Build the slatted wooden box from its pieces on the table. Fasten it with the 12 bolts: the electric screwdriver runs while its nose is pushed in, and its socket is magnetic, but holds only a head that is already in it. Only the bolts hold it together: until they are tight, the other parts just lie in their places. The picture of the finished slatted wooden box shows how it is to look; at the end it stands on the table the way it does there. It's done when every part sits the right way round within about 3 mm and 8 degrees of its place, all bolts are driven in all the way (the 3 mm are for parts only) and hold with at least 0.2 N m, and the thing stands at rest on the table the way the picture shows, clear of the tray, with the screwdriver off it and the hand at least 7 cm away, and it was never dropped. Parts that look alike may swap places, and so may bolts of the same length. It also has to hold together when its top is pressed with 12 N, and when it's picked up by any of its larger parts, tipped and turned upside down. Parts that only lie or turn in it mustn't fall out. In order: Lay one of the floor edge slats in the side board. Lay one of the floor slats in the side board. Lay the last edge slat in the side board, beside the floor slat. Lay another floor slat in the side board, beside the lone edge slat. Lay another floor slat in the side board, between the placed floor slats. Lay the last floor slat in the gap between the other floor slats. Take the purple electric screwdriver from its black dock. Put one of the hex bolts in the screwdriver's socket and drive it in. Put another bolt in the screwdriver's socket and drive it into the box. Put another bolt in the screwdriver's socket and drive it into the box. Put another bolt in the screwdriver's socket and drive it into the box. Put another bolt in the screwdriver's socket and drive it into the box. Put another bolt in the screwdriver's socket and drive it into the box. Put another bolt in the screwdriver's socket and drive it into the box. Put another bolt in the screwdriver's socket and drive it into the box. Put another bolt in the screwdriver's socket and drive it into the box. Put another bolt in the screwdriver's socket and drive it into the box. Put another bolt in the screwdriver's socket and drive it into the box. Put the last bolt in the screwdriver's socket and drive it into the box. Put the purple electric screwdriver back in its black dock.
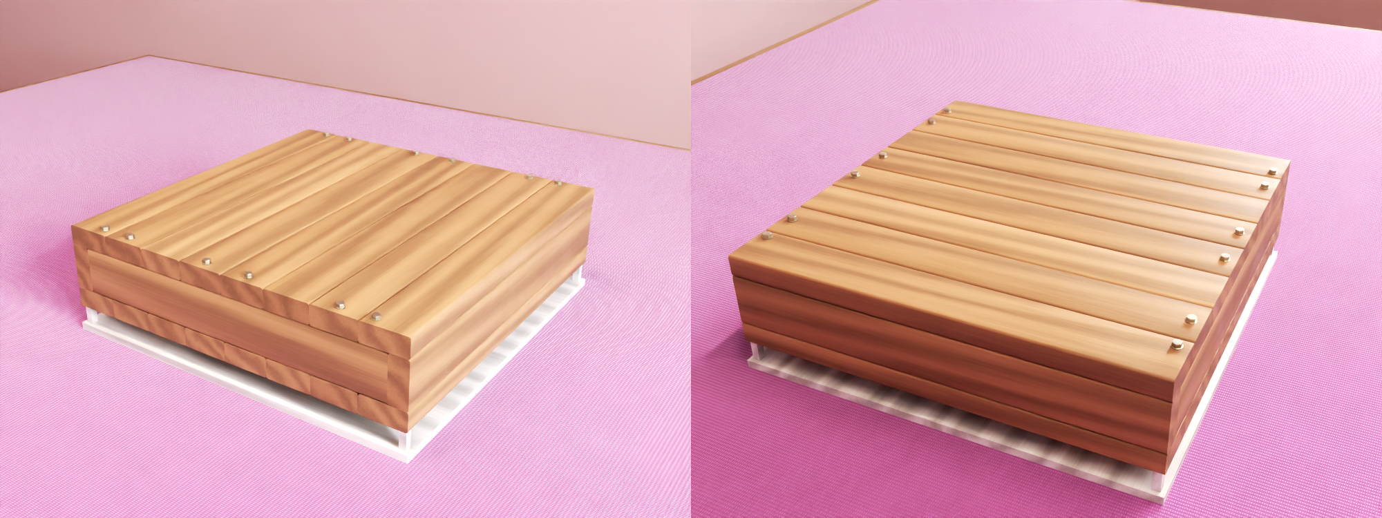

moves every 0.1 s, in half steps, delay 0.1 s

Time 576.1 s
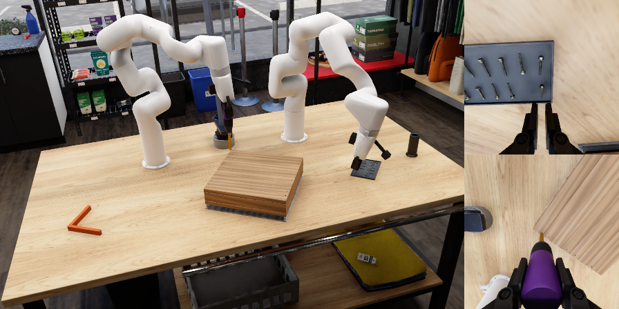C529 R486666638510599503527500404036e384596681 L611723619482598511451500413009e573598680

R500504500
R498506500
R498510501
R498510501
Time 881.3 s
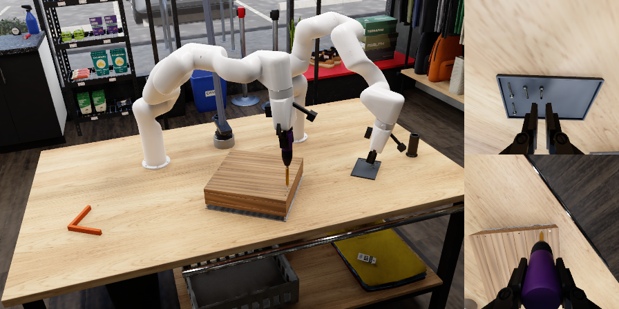C529 R535662563510599495458500409036e444619627 L629723629481598509459500409010e581599684

hold
hold
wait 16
R500500500
R500504500
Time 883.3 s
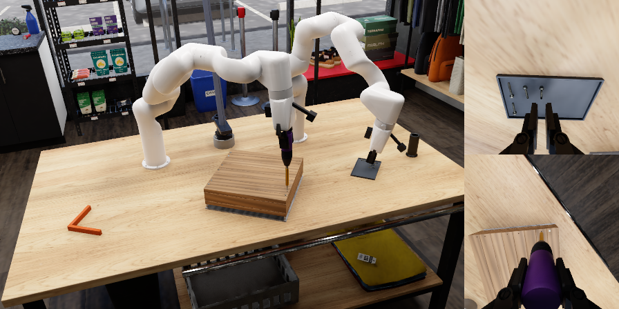C529 R535662563510599495458500409036e444619627 L629723629481598509459500409010e581599684

R500510500
R500510500
R500510500
R500510500
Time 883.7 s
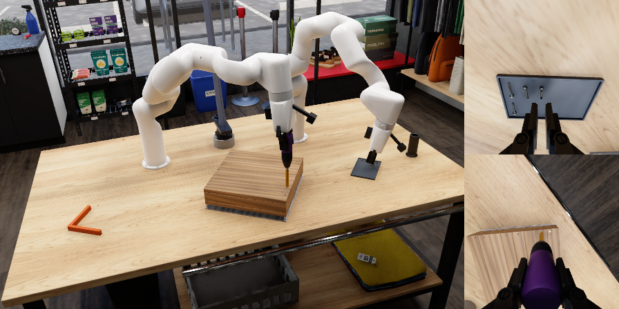C529 R535664563510599495458500409036e444618628 L629723629481598509459500409010e581599684

R500512500
R500512500
R500510502
R498510501
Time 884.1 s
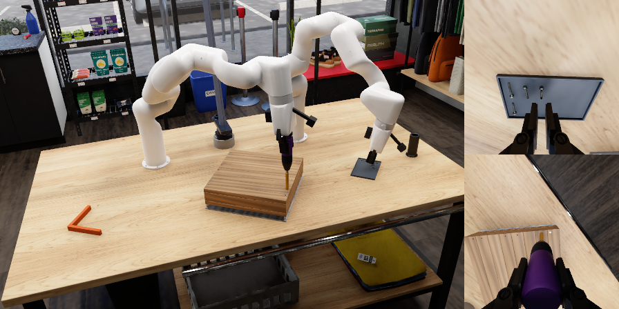C529 R535667563510599495458500409036e443618628 L629723629481598509459500409010e581599684

R498514501
R498516501
R498514501
R497514503
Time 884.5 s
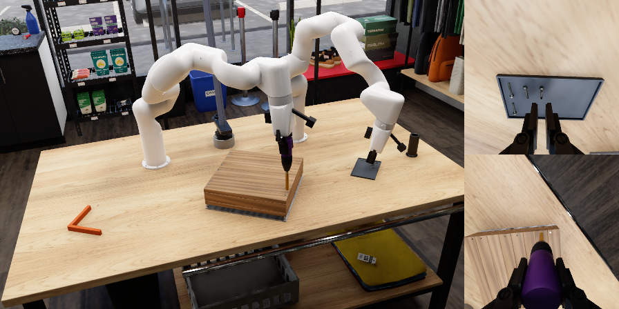C529 R535668563511599495458500409036e442617628 L629723629481598509459500409010e581599684

R498514501501500502500
R498514501
hold
hold
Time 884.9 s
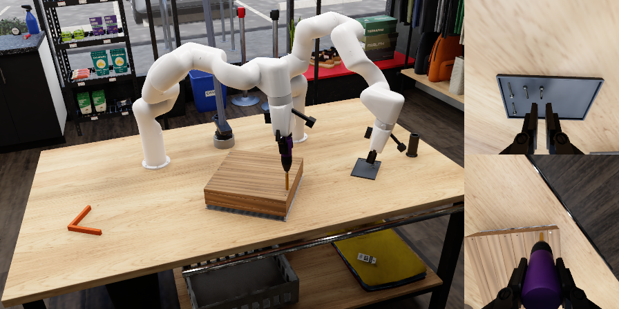C529 R535668563511599495458500409036e442616628 L629723629481598509459500409010e581599684

hold
hold
R498516501
hold
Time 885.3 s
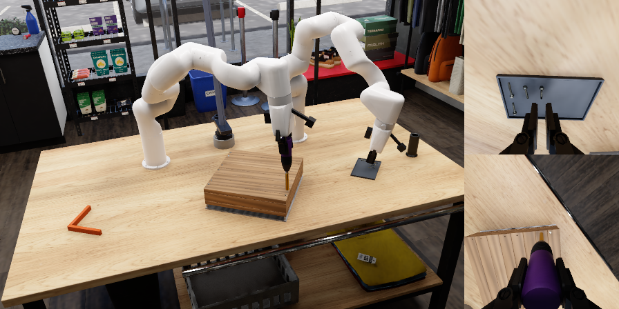C529 R535668563511599495458500409036e442616628 L629723629481598509459500409010e581599684

R498516501
R498518501
hold
hold
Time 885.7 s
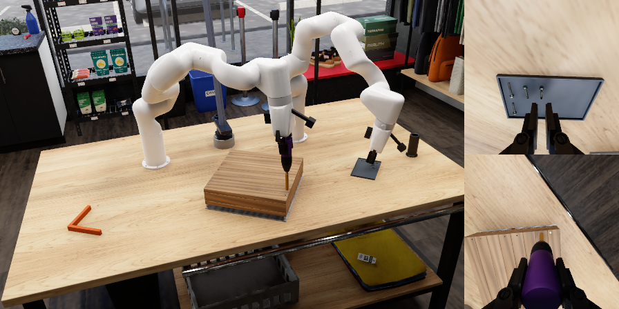C529 R535668563511599495458500409036e442616628 L629723629481598509459500409010e581599684

R498518501
hold
R500518502
hold
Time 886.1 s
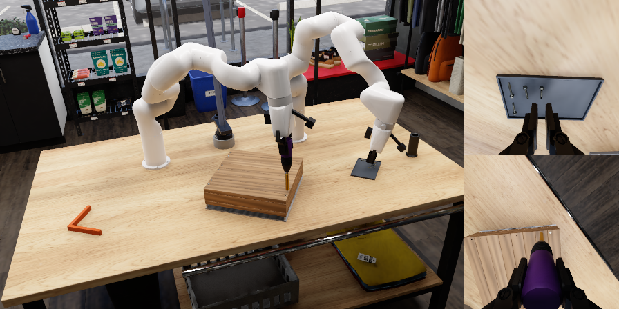C529 R535668563511599495458500409036e442616628 L629723629481598509459500409010e581599684

hold
R497518503
hold
R498518501
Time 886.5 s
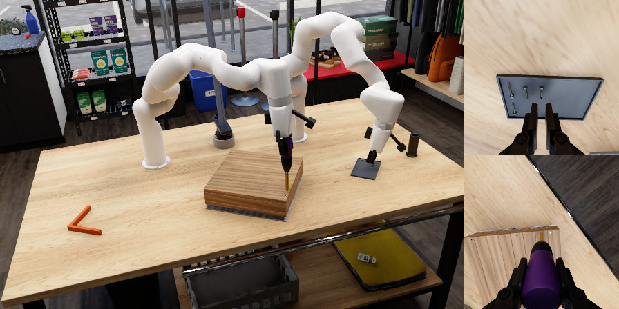C529 R535669563511599494458499409036e442616628 L629723629481598509459500409010e581599684

hold
hold
R498518501
hold
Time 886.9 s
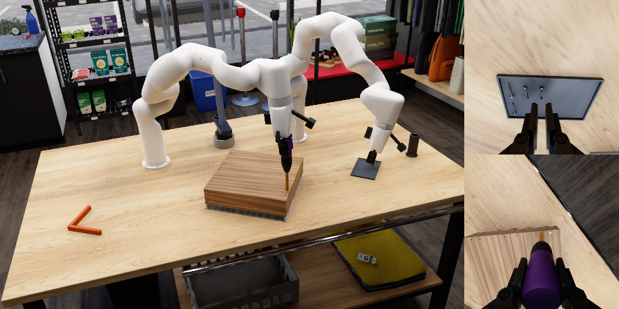C529 R535669563511599495458500409036e442616628 L629723629481598509459500409010e581599684

hold
R497520503
hold
hold
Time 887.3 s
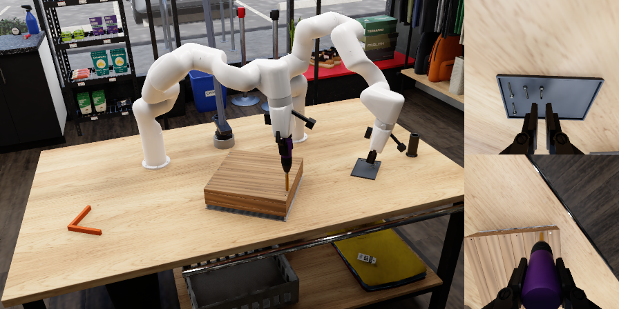C529 R535669563511599495458500409036e442616628 L629723629481598509459500409010e581599684

hold
hold
R498520501
hold
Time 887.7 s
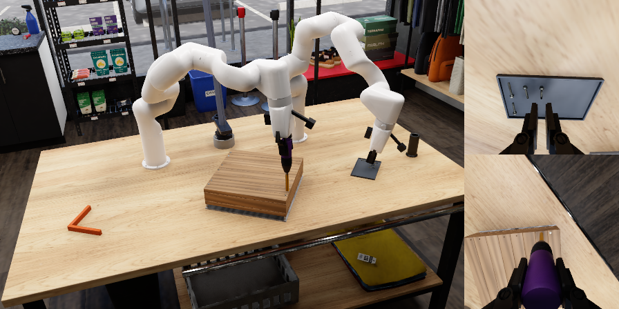C529 R535669563511599494458499409036e442616628 L629723629481598509459500409010e581599684

hold
hold
hold
hold
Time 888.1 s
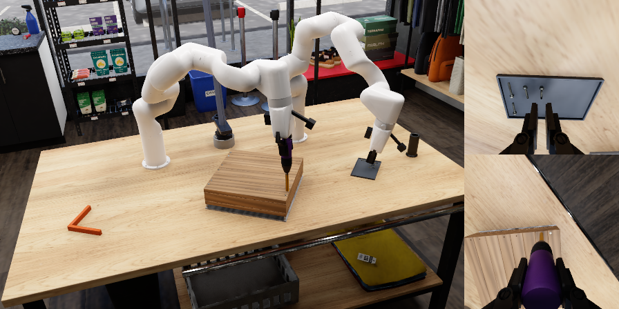C529 R535669563511599494458500409036e442616628 L629723629481598509459500409010e581599684

R498520501
L500504500
L498508500
L498512500500502500500
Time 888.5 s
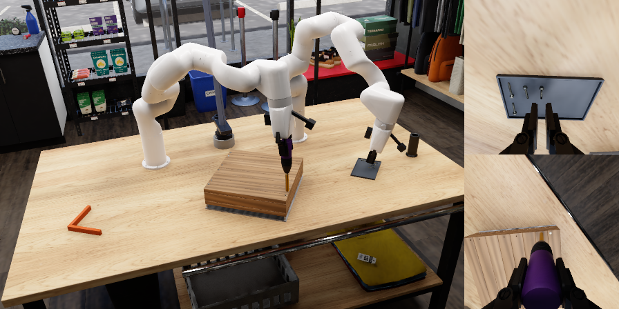C529 R535669563511599495458500409036e442616628 L629723628481598509459500409010e581599683

L500510500
L500510500
R498520501 L500512500
L498514501
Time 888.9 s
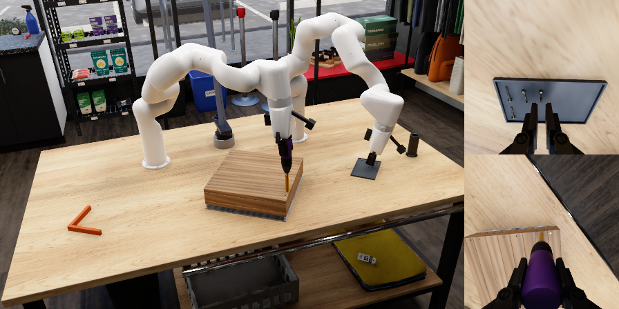C529 R535670563511599495458500409036e442616628 L629725628481598509458500409010e582600682

L500512502
L500510500
R498520501 L500510500
L498508500
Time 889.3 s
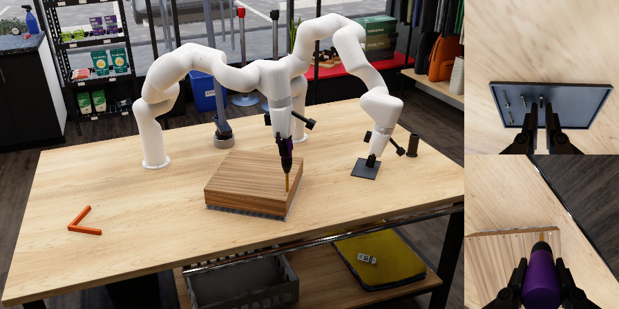C529 R535670563511599495458500409036e442616628 L629728629481598509458500409010e583600681

L498508500
L500506500500502500500
L500506502
L500500500500500500497
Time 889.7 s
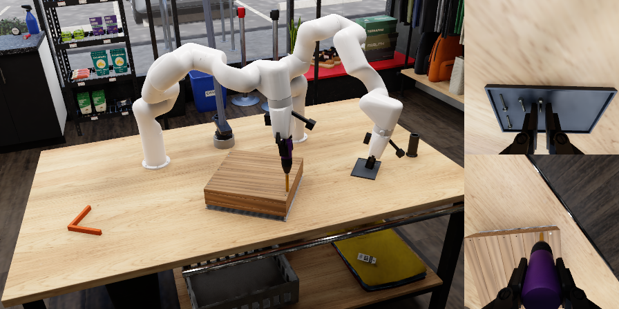C529 R535670563511599494458500409036e442616628 L629729629481598509457500410010e584601681

hold
hold
L500500500500500500506
hold
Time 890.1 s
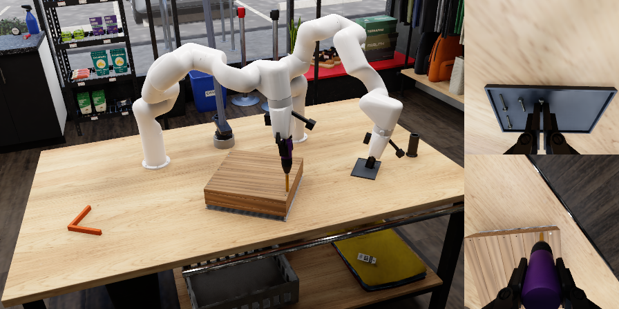C529 R535670563511599494458500409036e442616628 L629729629481598509457500410004e584601681

hold
hold
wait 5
R497516503 L502500500500500500492
R497508503
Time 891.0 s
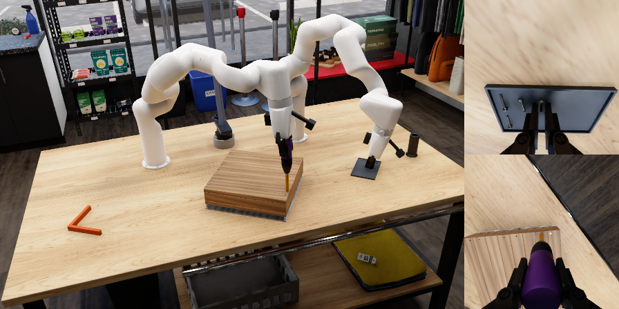C529 R535670563511599494458500409036e442616628 L629729629481598509457500410008e584601681

R496496501
R496482499
R496470499
R498458500
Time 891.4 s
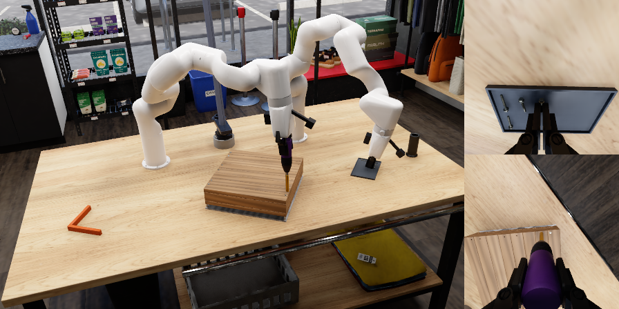C529 R535669563511599495458500409036e442616628 L629729629481598509457500410002e584601681

R501462502
R501484502
hold
hold
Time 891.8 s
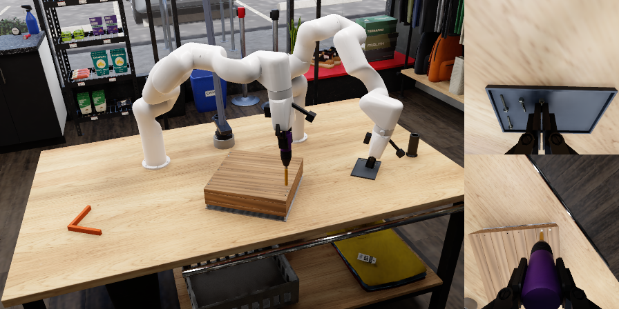C529 R535663563509599495458500409036e444618628 L629729629481598509457500410002e584601681

hold
hold
hold
hold
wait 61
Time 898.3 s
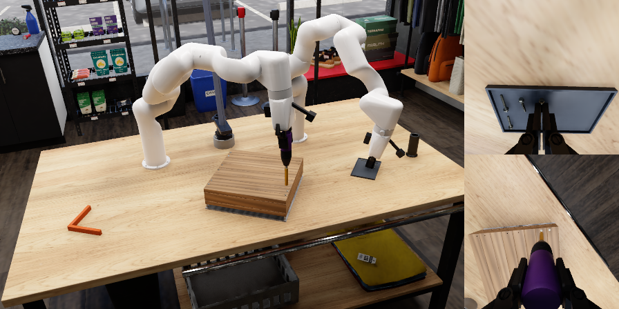C529 R535662563510599495458500409036e444618627 L629729629481598509457500410002e584601681

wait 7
R497496505500502498500 L498494500
R488492516501504496500 L498482501
R474484529502508492500 L492468498498504501500
R461476542503512486500 L487460493497512505500
R445472555504518483500 L473460483492522508500
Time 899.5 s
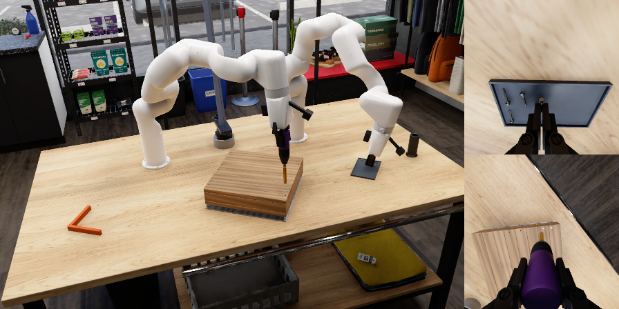C529 R532661566512599496455502411036e439612630 L628726629481598509457500410002e582599683

R430472565507522481500 L456466477486534513500
R425474570509522482500 L441474473483544518500
R434476560509520482500 L432484473483548520500
R446480551508516485500 L431484471479548519500
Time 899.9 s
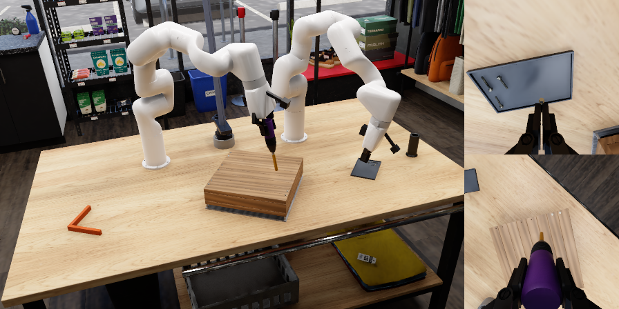C529 R520656578525597497444512418036e420597646 L620719624474596506438488422002e579597686

R463482534504512491500 L432484469477546519500
R478488521503506495500 L434484467477546519500
R490492508 L430482466475546519500
L432482469473544516500
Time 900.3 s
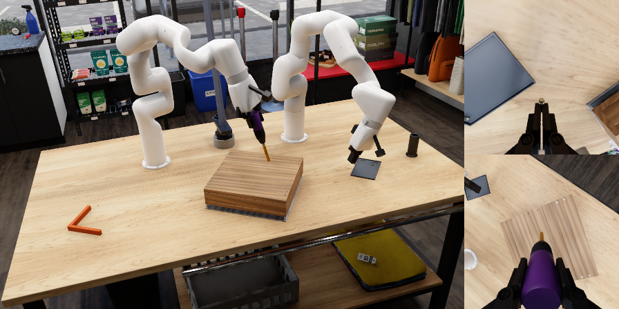C529 R511653586532595498438519424036e411593658 L606716618463593502419468451002e577597687

L432486475473544516500
R500498500 L433488477471544516500
L432486477469544515500
L430484475469542515500
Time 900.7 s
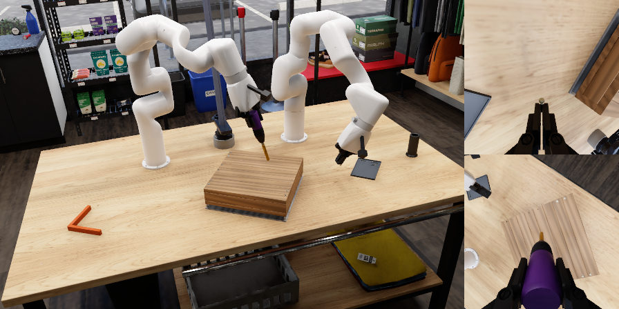C529 R511652586532595498438520424036e411593658 L591712612452588498413452487002e575596687

L432482477468542515500
L433482477468540515500
L432482475466540514500
L431484473464540514500
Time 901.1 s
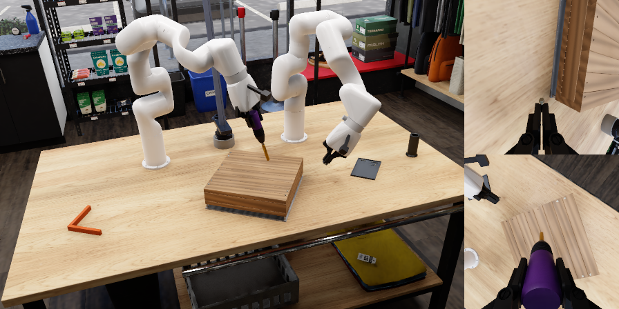C529 R511653587532595498438520424036e411593658 L577709607443582495420445524002e573596687

L434482474462538513500
L432484477462538513500
L433482477460536513500
L434484475460534513500
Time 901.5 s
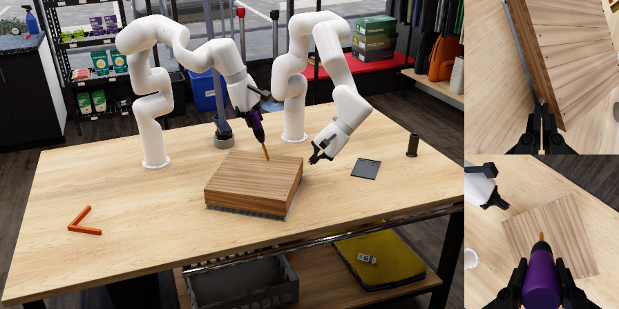C529 R511652587532595498438520424036e411593658 L563705602433574492437450560002e572596686

L431482471458534512500
L431484471458532510500
L432482473456530510500
L436482474456528510500
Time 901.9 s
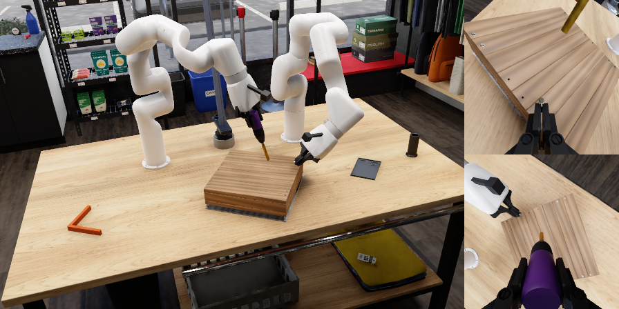C529 R511653586532595498438520424036e411593658 L549702596425565489459467585002e572597684

L437482472456528510500
L441486473463524509500
L445494480474516506500
L452502486484510504500
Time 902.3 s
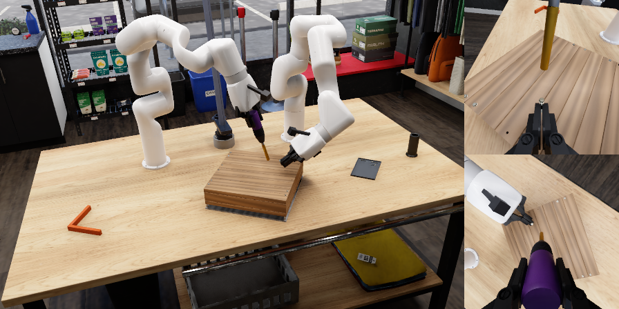C529 R511652586532595498438520424036e411593658 L535698591418556486479493598002e572598681

L461506490
L481506495498500500500
L488504499
L496500501
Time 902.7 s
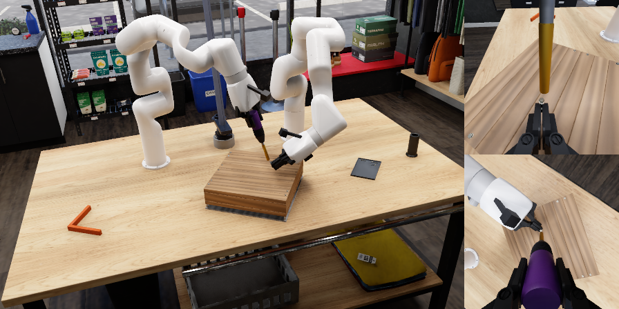C529 R511653587532595498438520424036e411593658 L528699589416553486484500599002e572599678

hold
L502498500
hold
hold
hold
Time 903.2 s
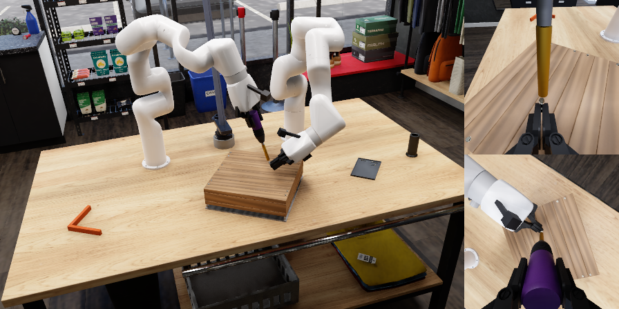C529 R511653586532595498438520424036e411593658 L527699589417554486484500599002e572599679

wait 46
L500496502
L498494501
L498492501
L496492501
hold
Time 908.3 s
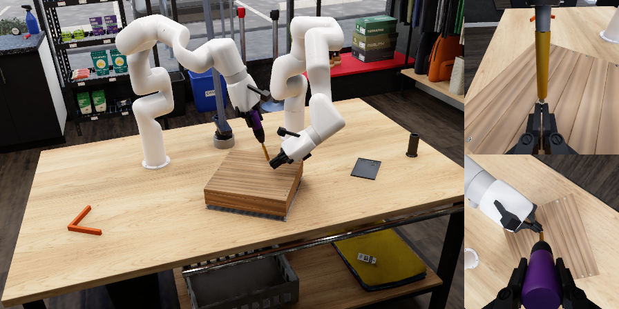C529 R511653586532595498438520424036e411593658 L527698589417554486483500599002e571598679

L498496500
hold
L500496500
hold
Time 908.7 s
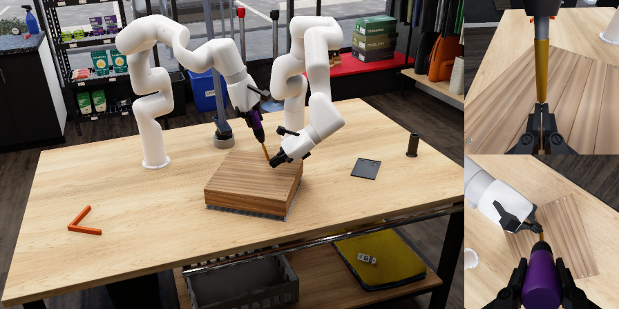C529 R511653587532595498438520424036e411593658 L526697589417554486483500599002e571598680

L500498500
L500498500
L499496498
hold
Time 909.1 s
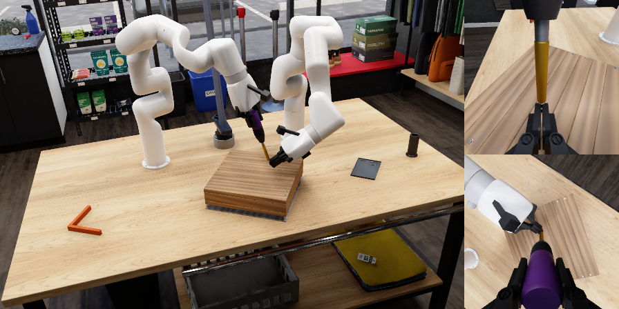C529 R511652587533595498438520424036e411593658 L526697589417554486483500599002e571598680

L499496498
hold
hold
hold
hold
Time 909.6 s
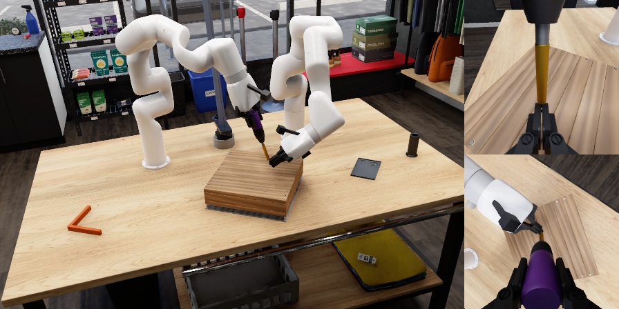C529 R511652586533595498438520424036e411593658 L526696589417554486484500599002e570598680

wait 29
L500500500500500500514
L500500500500500500505
hold
hold
hold
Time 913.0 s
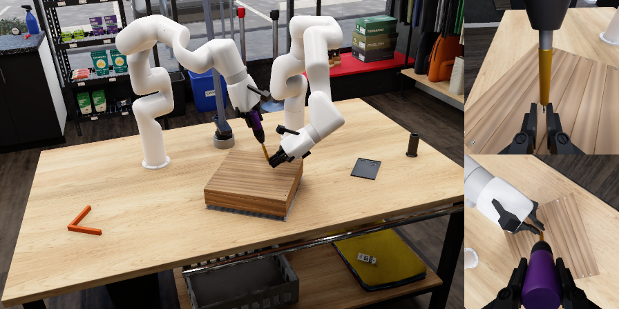C529 R511653587532595499438520424036e411593658 L526696588417554486484500599012e570598680

L510498502
L521496505
L535492509
L540492512
